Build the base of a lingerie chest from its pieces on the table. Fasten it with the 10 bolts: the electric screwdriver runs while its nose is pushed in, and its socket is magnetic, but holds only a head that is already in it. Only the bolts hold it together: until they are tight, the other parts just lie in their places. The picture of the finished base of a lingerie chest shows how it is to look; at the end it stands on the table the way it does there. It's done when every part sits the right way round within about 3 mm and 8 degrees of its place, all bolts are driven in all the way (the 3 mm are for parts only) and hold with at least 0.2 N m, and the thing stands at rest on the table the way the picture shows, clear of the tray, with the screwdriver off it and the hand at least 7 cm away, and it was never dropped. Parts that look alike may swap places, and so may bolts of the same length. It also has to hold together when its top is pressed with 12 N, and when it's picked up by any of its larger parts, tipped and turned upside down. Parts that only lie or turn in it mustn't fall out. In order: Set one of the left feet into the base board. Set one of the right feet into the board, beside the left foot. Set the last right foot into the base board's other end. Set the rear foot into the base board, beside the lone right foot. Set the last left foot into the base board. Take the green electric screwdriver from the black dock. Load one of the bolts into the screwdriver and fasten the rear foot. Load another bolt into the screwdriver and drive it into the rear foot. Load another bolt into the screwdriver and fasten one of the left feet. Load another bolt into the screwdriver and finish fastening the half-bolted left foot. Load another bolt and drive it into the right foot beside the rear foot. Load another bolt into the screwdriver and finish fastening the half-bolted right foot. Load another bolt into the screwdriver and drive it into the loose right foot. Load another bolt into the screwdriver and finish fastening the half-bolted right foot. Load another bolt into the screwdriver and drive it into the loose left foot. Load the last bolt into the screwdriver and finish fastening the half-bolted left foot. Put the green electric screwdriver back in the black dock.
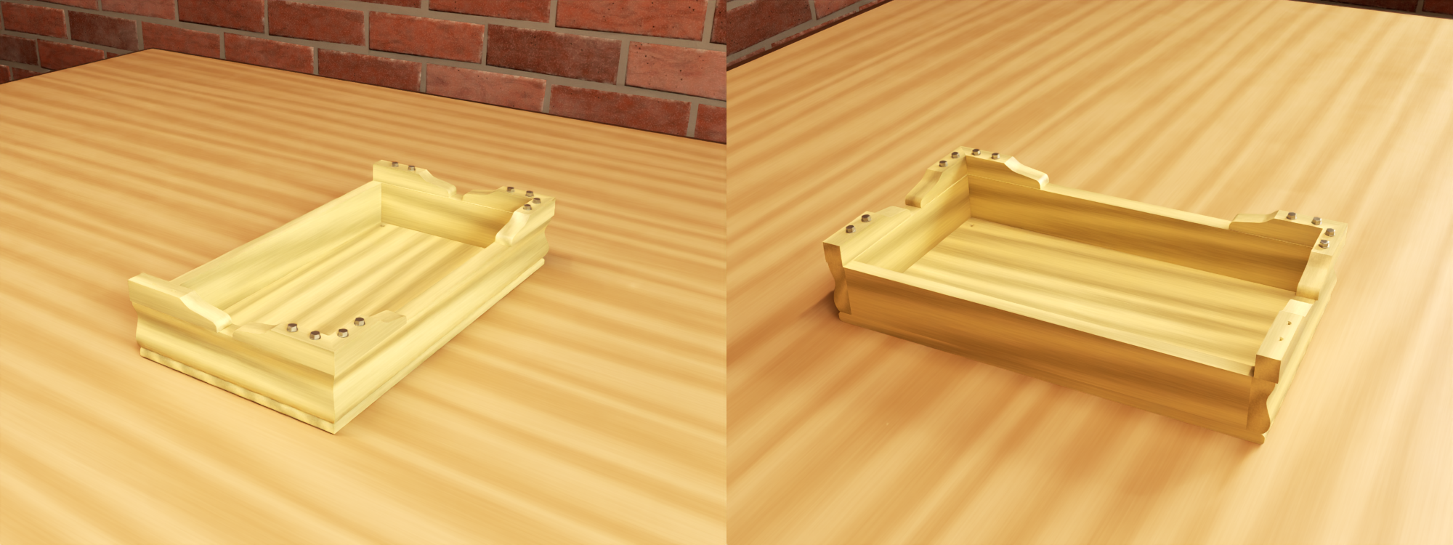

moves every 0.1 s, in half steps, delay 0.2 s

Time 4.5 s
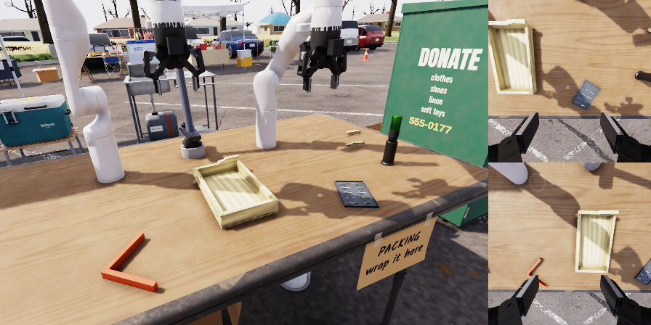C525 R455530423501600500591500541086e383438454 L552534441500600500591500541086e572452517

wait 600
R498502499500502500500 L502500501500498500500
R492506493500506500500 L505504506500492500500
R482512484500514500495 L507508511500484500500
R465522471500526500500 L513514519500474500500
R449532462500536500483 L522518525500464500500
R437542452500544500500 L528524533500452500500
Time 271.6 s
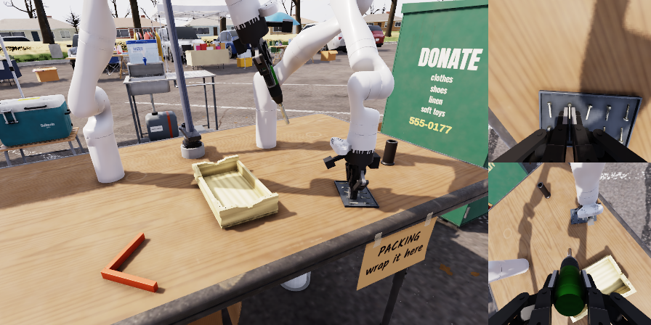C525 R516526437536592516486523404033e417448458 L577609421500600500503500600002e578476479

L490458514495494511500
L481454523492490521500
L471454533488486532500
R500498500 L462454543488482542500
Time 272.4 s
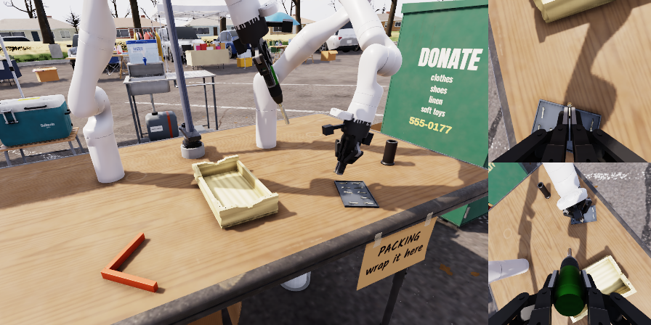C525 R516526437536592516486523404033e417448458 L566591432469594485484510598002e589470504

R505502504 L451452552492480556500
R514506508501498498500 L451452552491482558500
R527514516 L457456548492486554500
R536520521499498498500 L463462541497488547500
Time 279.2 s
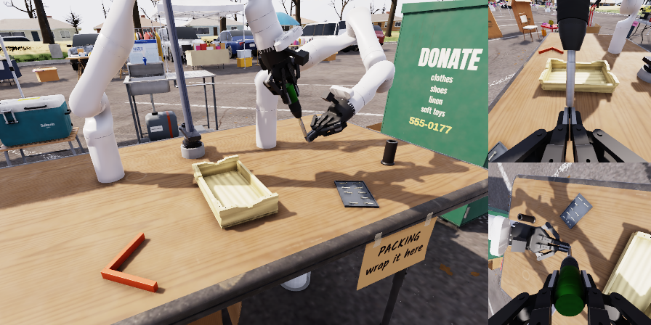C525 R532539444538591518429541443033e434458470 L548573452421550464457498590002e612491546

L500500500
hold
hold
hold
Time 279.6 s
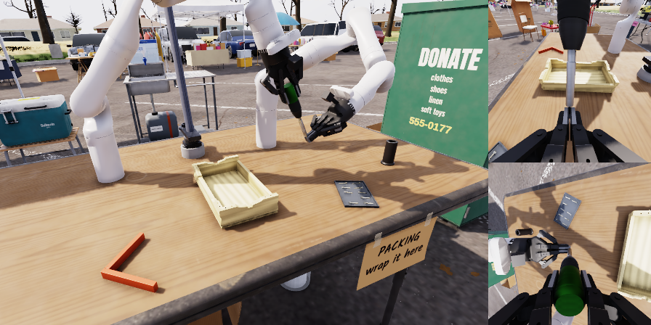C525 R532539444538591517417541463033e437462476 L548573452421550464458498591002e612491546

R500500500500500500500
hold
hold
hold
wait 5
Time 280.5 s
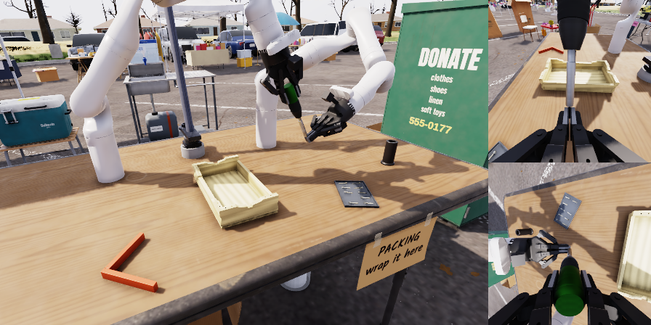C525 R532539444538591517417542462033e437462476 L548573452421550464457498590002e612491546

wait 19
L500500500500500500514
L500500500500500500503
hold
R496498499 L504498501
R493494496 L508496502
R485496487499500502500 L514498502499500496500
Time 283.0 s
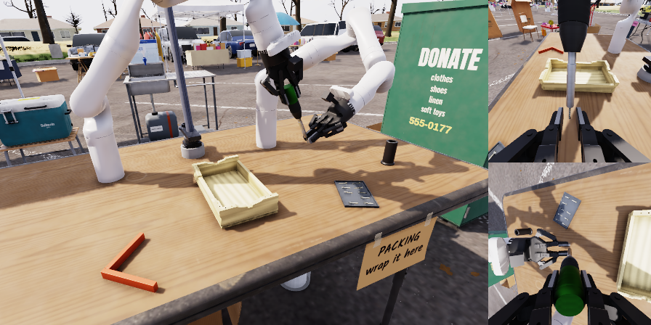C525 R532539444537591517417541462033e438462476 L548573452421550464458498591009e612491546

R478502475498500506500 L521502500499502489500
R467506455495500509500 L531512493500506477500
R460510438494500515500 L537524486501510467500
R456516422491500522500 L540536476504514457500
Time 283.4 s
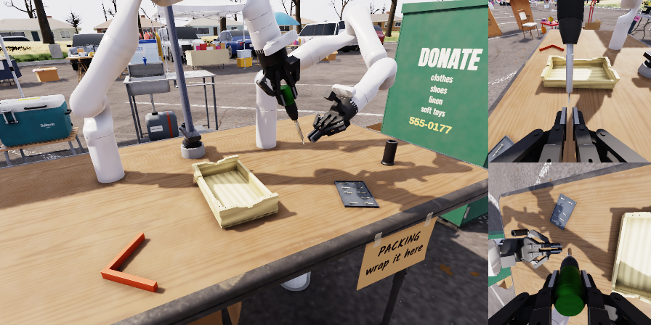C525 R528540440535592516416538462033e437461475 L552573452424554465458500591008e611490547

R455520412490500526500e543540461 L544546471505516447500
R457524406488502528500 L543548469506518443500
R457524406488502528500 L547548468508520444500
R460526417488500526500 L547546468510522445500
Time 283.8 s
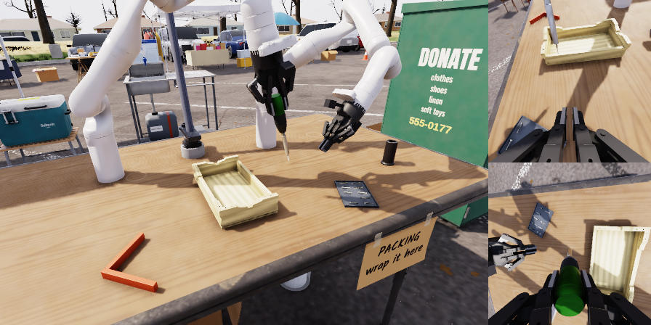C525 R519543423520598510411522460033e442466468 L561582447442577474470509595008e604479535

R467528430489500522500 L544546469512522445500
R479528452494500515500 L543544469513522448500
R486526471495500509500 L542544471515522450500
R492522485 L535542475512518458500
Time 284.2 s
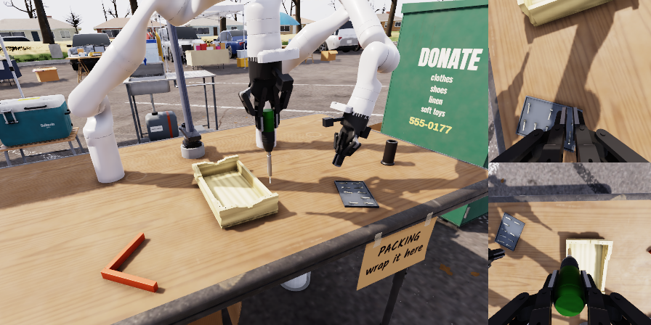C525 R511549406502600501409503459033e450475458 L570592441472595488489509599008e592468515

R499518498 L526540483512514468500
R499512502 L515536490508508479500
R501504502 L507534496503504488500
R500500500 L502526501
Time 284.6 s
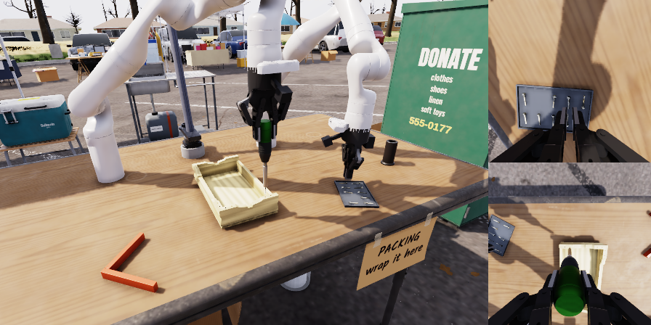C525 R510554404500600500409500459033e452478457 L577600436497600499503501600008e581467495

L499518502
L500508500
hold
hold
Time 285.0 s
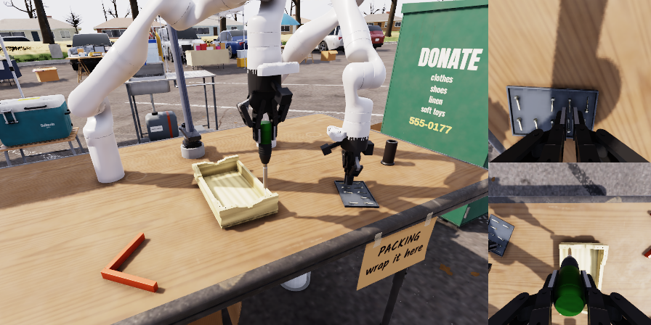C525 R510554404500600500409500459033e452478457 L578605436500600500504500600008e579469490

L500500500
hold
hold
hold
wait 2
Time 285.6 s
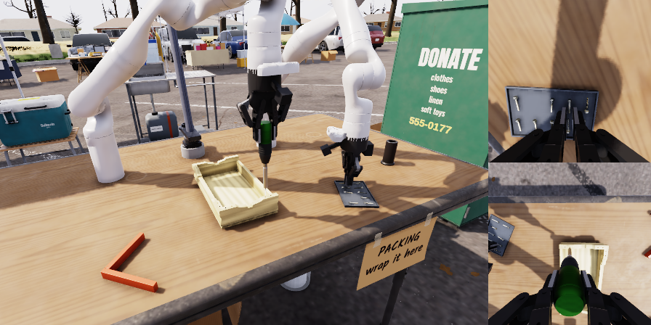C525 R510554404500600500409500459033e452478457 L578605436500600499504500600008e579469490

hold
hold
hold
hold
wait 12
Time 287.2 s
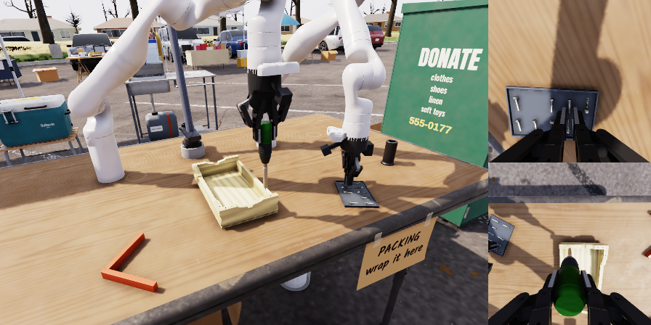C525 R510554404500600500409500459033e452478457 L578605436500600499504500600008e579469490

hold
hold
hold
hold
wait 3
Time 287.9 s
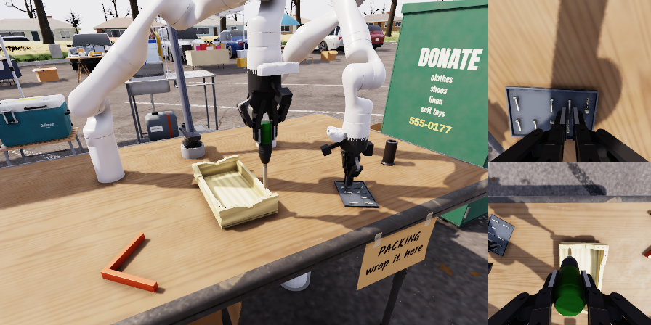C525 R510554404500600500409500459033e452478457 L578605436500600500504500600008e579469490

hold
hold
hold
hold
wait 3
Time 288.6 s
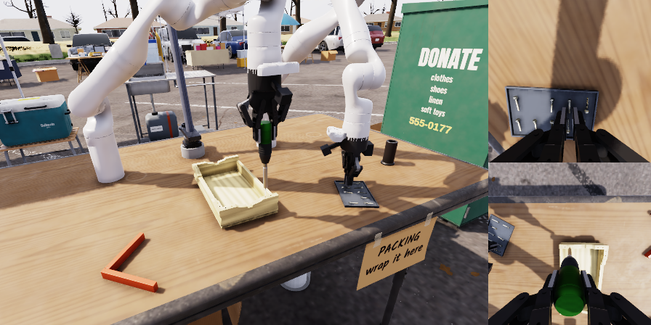C525 R510554404500600500409500459033e452478457 L578605436500600500504500600008e579469490

hold
hold
hold
hold
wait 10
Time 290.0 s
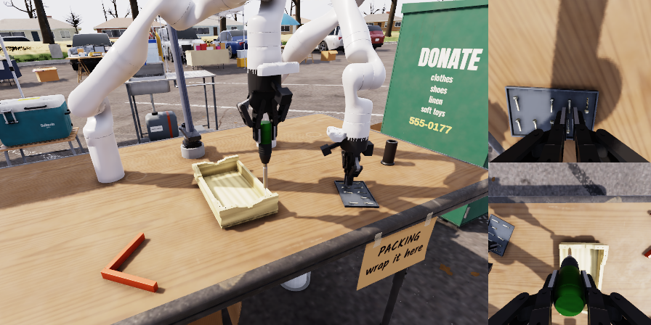C525 R510554404500600500409500459033e452478457 L578605436500600499504500600008e579469490

hold
hold
hold
hold
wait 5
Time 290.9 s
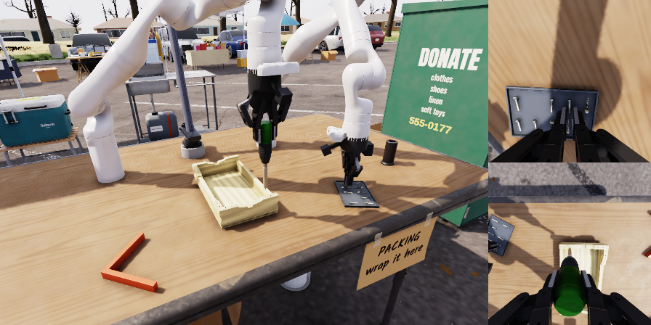C525 R510554404500600500409500459033e452478457 L578605436500600500504500600008e579469490

hold
hold
hold
hold
hold
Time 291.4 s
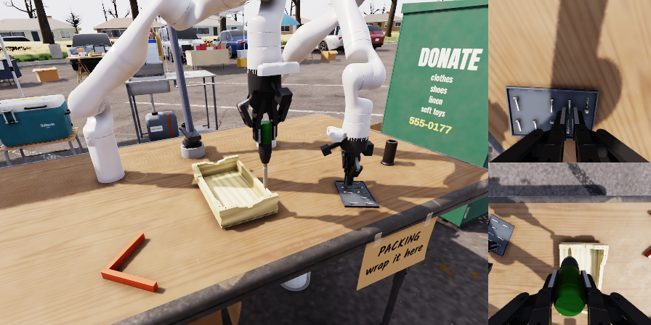C525 R510554404500600500409500459033e452478457 L578605436500600499504500600008e579469490

hold
hold
hold
hold
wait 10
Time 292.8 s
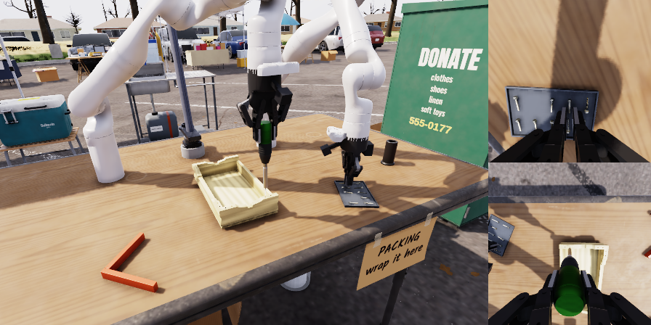C525 R510554404500600500409500459033e452478457 L578605436500600499504500600008e579469490

hold
hold
hold
hold
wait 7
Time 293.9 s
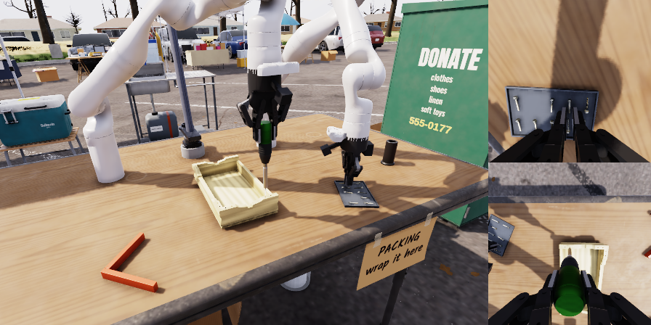C525 R510554404500600500409500459033e452478457 L578605436500600500504500600008e579469490

hold
hold
hold
hold
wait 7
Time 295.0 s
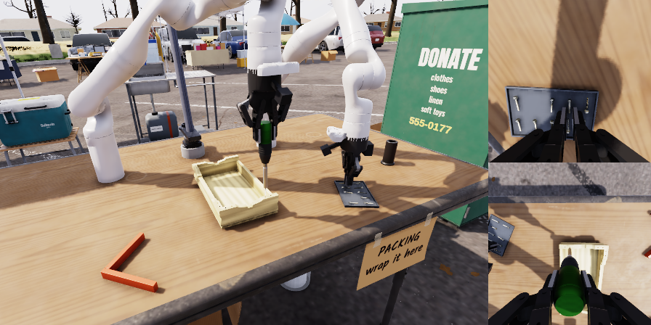C525 R510554404500600500409500459033e452478457 L578605436500600500504500600008e579469490

hold
hold
hold
hold
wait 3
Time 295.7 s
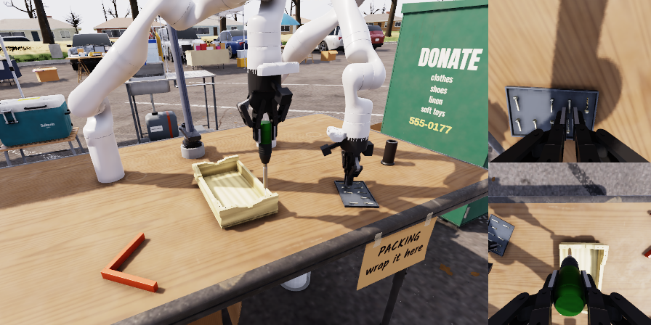C525 R510554404500600500409500459033e452478457 L578605436500600500504500600008e579469490

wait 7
R500500500 L500504500
R498502501 L500506500
R498504501 L499510502500502500500
R500504500 L500512500
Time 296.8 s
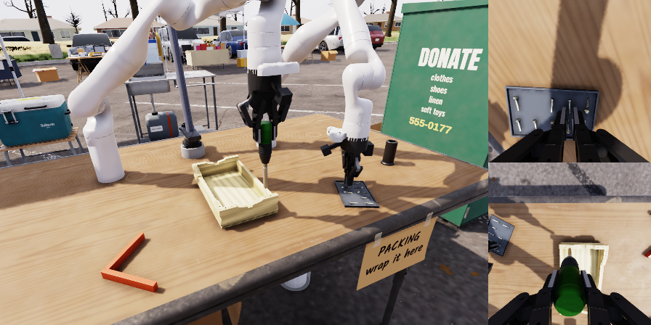C525 R510554404500600500409500459033e452478457 L578606436500600499504501600008e579469490

L500512500
L500510500
R500500500 L500508500
R500502500
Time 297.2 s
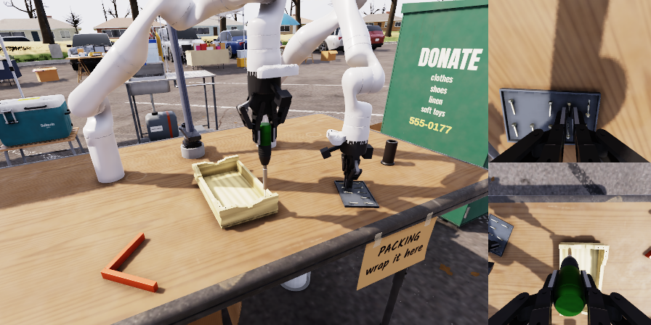C525 R510556404500600500409500459033e452478458 L578608436500600499505501600008e580470489

L500502500
R500502500 L500502500500500500495
hold
hold
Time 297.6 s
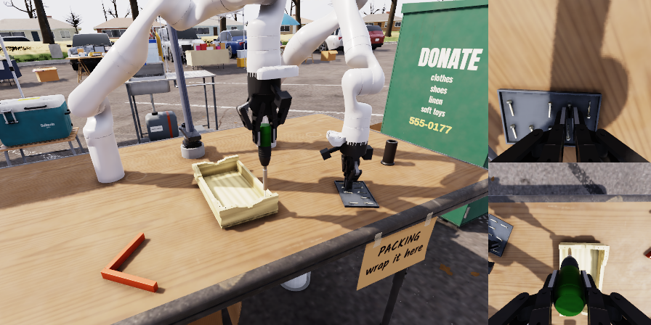C525 R510556404500600500409500459033e452478458 L578609436500600499505501600008e580470488

R500500500
hold
hold
hold
hold
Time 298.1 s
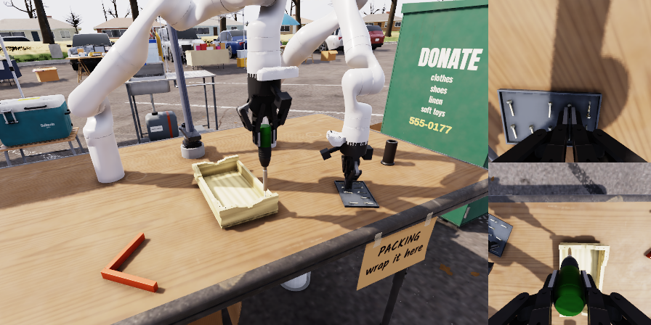C525 R510557404500600500409500459033e452478458 L578609436500600499505501600002e580471488

hold
hold
hold
hold
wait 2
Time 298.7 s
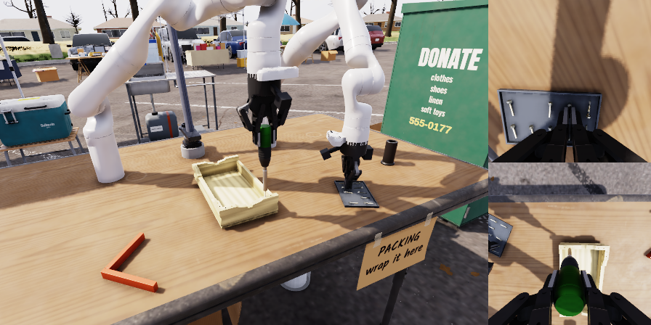C525 R510557404500600500409500459033e452478458 L578609436500600499505501600002e580471488

hold
hold
hold
hold
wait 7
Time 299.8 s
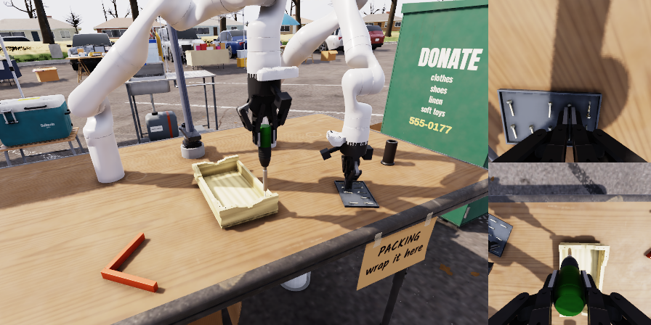C525 R510557404500600500409500459033e452478458 L578609436500600499505501600002e580471488

hold
R500502500 L500496500
R500506500 L500488500
R500512500 L500474500499500502500
R500516500 L498464501499498504500
R500516500 L493460504498496508500
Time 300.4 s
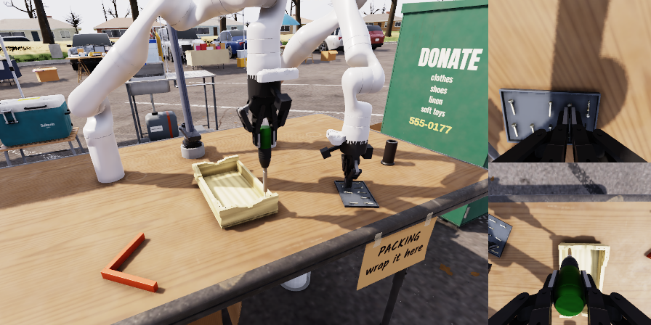C525 R510557404500600500409500459033e453478458 L578608436500600500505500600002e580470489

R498514499 L485460508494494515500
R498512501 L478466512491490522500
R495516503 L470468516490486528500
R497518503 L466472517490486533500
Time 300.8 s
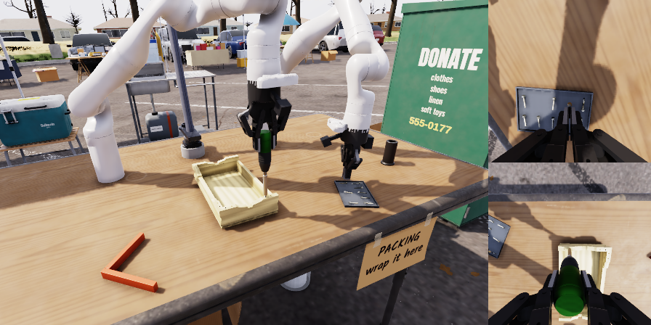C525 R510560404500600500409500459033e453478459 L576600437494600497502503600002e581467496

L467472520490486535500
R498516501 L467472520490484535500
L467472520492484535500
L465472519491486537500
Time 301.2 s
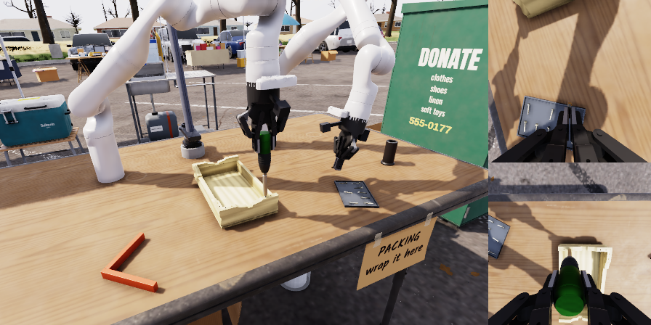C525 R509561404501600500409500459033e453478459 L569593441472595487489511599002e589467510

L466472517493486538500
R497516503 L466470517494488536500
L466470517494488536500
L467472520495488538500
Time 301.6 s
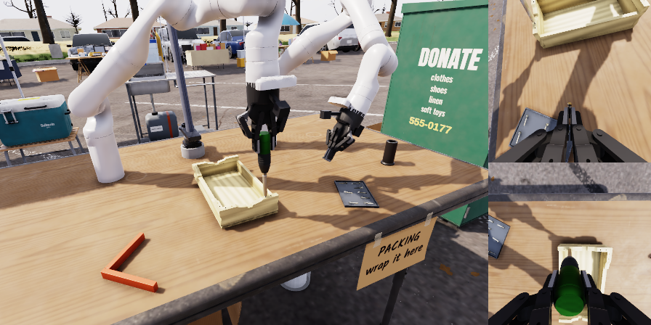C525 R509561404501600500409501459033e453478459 L561586444452584477476512596002e598472524

L467472520497488539500
L467472520497490539500
R498516501 L467472520496490536500
L472474517497492532500
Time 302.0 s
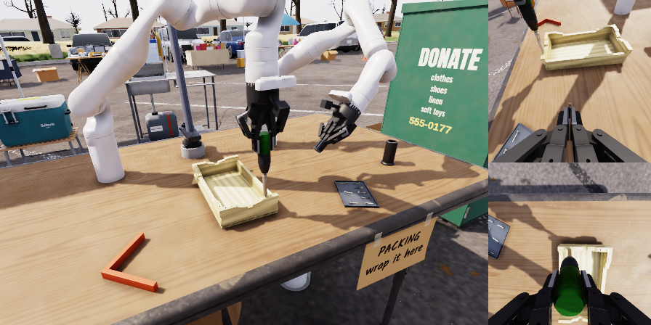C525 R509561404501600499409501459033e452477460 L555581448436571470466509594002e606481537

L475478514498494529500
L483484509500496521500
L489490507500498515500
R497516503 L495494503
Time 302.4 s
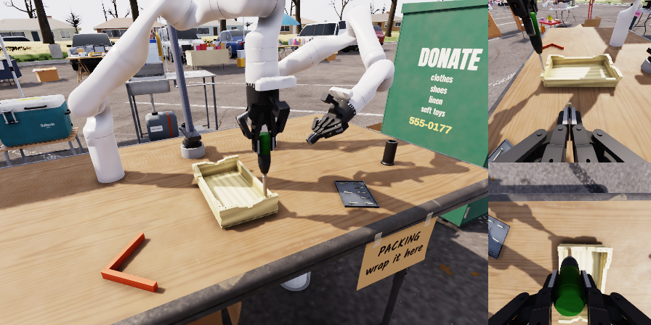C525 R509561404501600499409501459033e452478460 L549575451424554464459502591002e611491546

hold
hold
L500502500
hold
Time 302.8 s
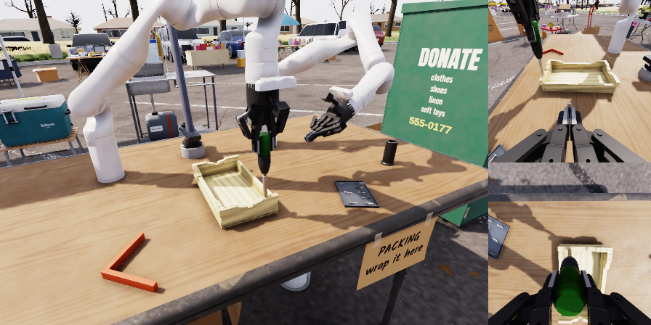C525 R509562404501600499409501459033e452477460 L548573452421549463458500591002e613494548

R498516501
hold
hold
R497516503
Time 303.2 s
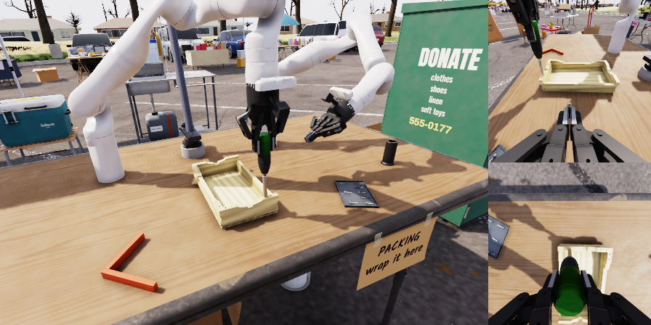C525 R509562404501600499409501459033e453478460 L548574452421549464458500591002e613494548

hold
hold
hold
hold
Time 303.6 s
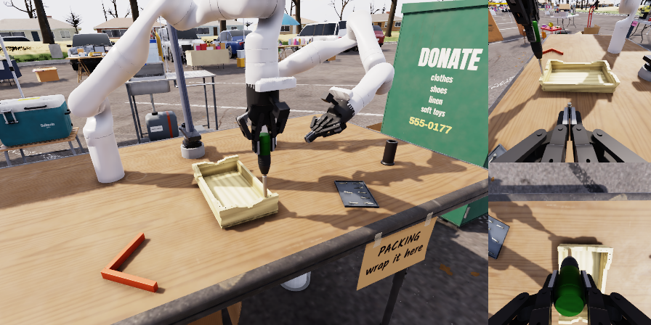C525 R509562404501600499409501459033e453478460 L548574452421549464458500591002e613494548

R498516501
hold
hold
hold
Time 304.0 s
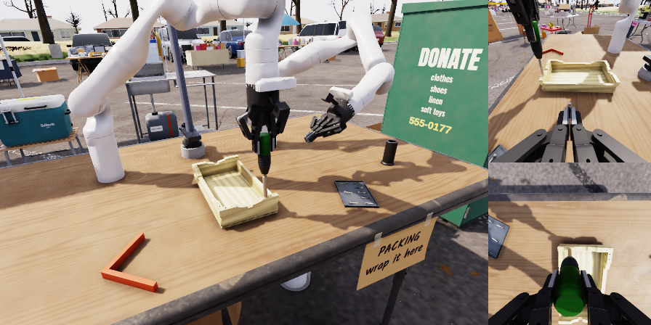C525 R509562404501600499409501459033e453478460 L548574452421549464458500591002e613494548

hold
hold
R498516501
hold
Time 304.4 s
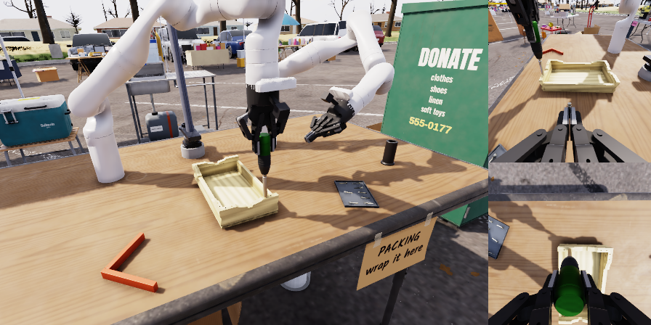C525 R509562404501600499409501459033e453478460 L548574452421549464458500591002e613494548

hold
R497516503
hold
hold
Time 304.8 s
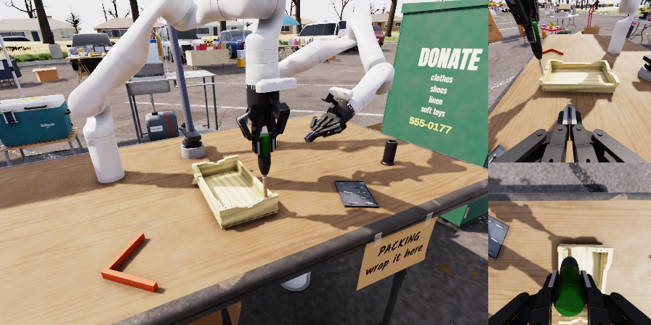C525 R509562404501600499409501459033e453478460 L548574452421549464458500591002e613494548

hold
hold
hold
R498516501
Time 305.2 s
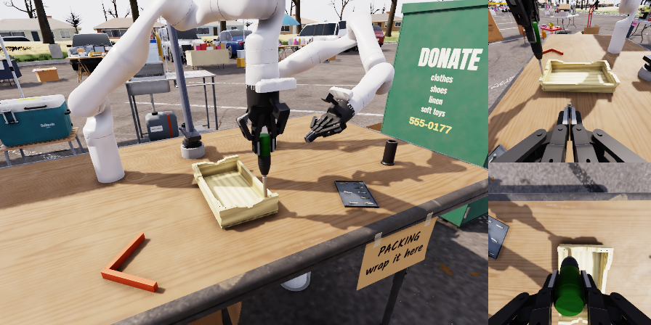C525 R509562404501600499409501459033e453478460 L548574452421549464458500591002e613494548

hold
hold
hold
hold
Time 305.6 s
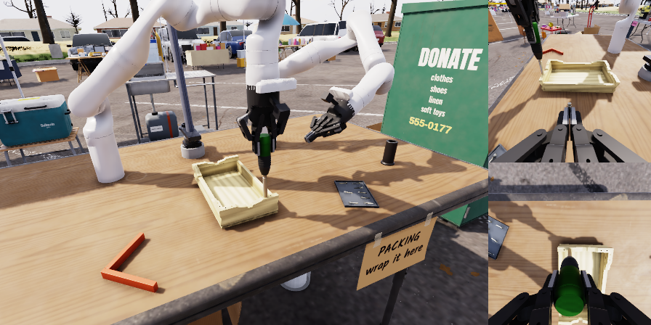C525 R509563404501600499409501459033e453478460 L548574452421549464458500591002e613494548

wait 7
R497514503
R498510501
R498506501
R496504499502500501500
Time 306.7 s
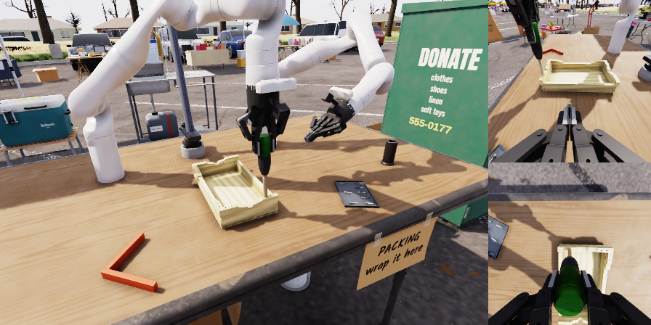C525 R509563404501600499409501459033e453478460 L548574452421549464458500591002e613494548

R491502495506500495500e494494498
R484500491507500490500
R476502491509502484500
R474504490510502480500
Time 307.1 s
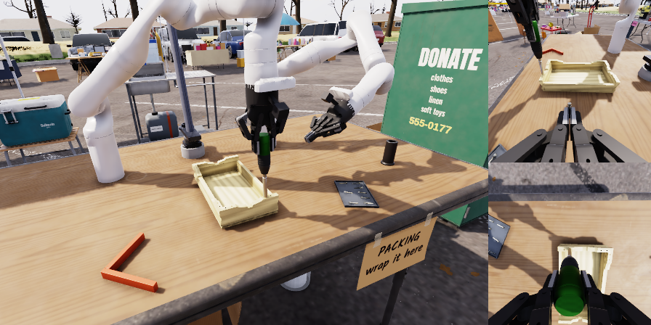C525 R509562403503600501409503459033e452477460 L548574452421549464458500591002e613494548

R472506490511500478500
R472508488511500478500
R470508489511500478500
R470510487513500479500
